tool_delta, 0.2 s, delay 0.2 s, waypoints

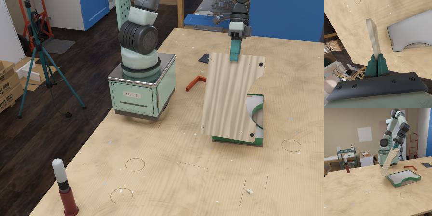R 234 644 1188, -14 87 -48, 35 49 80, 8. Camera 1749, -3 58 81, 100 5 0

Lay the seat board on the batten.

R501543471501494492492
